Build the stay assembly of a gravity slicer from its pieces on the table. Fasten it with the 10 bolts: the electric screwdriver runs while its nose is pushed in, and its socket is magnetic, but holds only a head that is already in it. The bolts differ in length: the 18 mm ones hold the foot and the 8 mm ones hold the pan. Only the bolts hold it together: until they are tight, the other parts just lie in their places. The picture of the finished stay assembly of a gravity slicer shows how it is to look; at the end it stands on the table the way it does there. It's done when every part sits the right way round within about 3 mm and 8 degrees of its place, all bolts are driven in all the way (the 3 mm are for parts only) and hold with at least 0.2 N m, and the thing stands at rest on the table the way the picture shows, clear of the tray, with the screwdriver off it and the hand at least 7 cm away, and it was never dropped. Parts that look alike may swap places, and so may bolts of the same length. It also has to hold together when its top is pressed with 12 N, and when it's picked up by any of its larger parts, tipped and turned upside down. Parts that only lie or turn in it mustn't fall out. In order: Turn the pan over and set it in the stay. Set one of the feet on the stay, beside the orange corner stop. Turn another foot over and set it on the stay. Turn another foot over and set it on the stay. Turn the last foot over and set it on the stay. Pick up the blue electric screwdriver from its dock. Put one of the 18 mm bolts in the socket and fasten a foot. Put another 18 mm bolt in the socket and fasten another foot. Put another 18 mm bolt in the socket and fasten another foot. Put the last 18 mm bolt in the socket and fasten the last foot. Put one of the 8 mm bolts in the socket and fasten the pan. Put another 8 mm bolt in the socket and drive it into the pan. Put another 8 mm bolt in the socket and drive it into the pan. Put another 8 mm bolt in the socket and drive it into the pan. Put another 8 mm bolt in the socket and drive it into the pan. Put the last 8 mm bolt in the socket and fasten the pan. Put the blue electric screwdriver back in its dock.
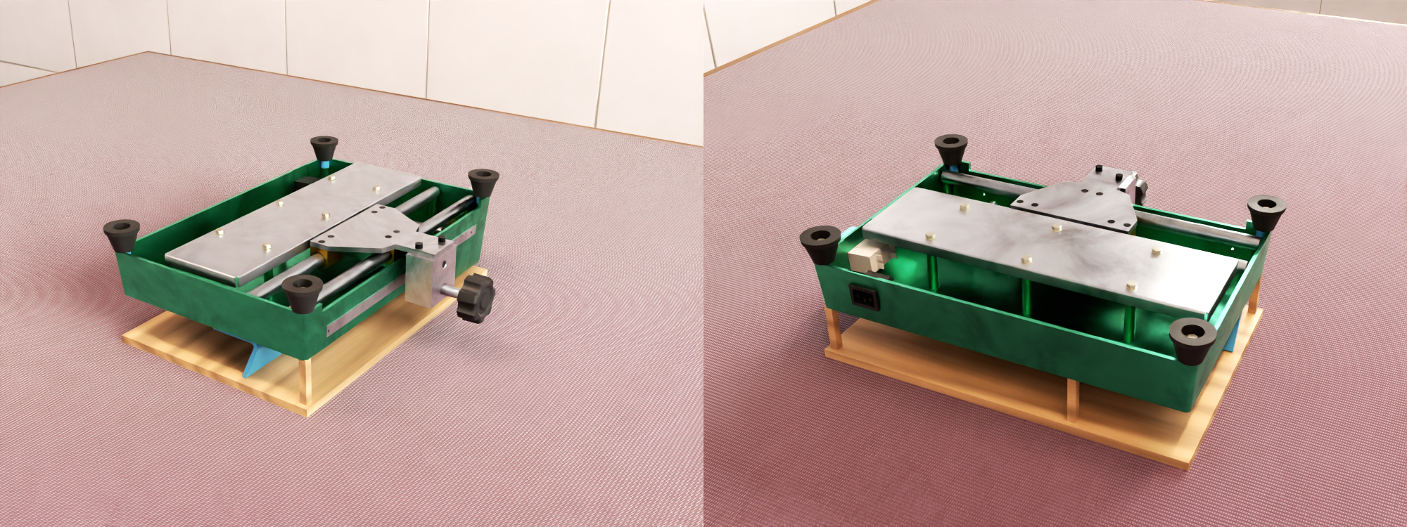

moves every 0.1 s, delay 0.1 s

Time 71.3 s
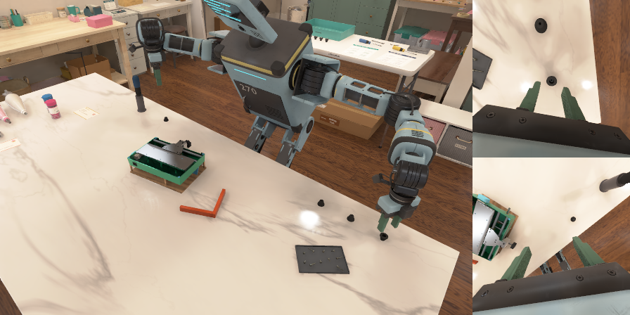C537 R415642575500600499468501595082e404618645 L621693411500600500595500532042e642628485

hold
hold
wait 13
L500501500
L500504500
L500508501
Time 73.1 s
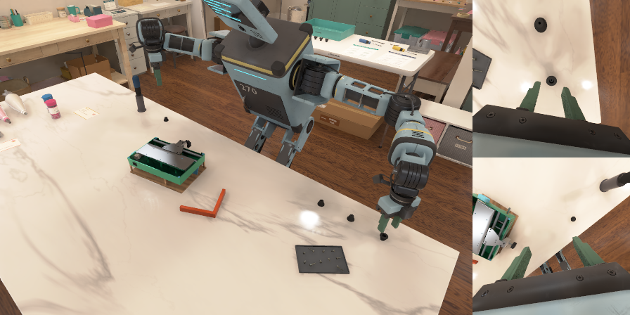C537 R415642575500600499468501595082e404618645 L621694411500600500595500532042e642628485

L499513501
L499516501
L501516500
L501514500
L500511500
